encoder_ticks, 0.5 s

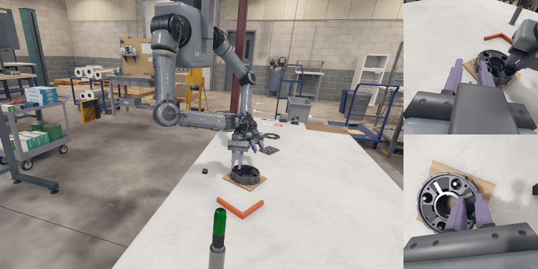R joints 6 20 -48 96 -8 -98 -49, 353 -151 60, 9 -36 -93, -97 -24 0, 20. L joints 40 33 -110 83 31 7 51, 425 -8 107, 48 -83 -27, -87 -50 -1, 31. Torso joints 557. Base. Camera 590 -1063 549, -40 85 -34, 90 43 4
2113,2272,1500,3141,1958,939,1490,20,2505,2423,796,2989,2406,2131,2628,31,557,0,0,2048

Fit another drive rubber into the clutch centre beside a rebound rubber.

2105,2266,1516,3143,1955,940,1478,35,2505,2423,796,2989,2406,2131,2628,31,557,0,0,2048
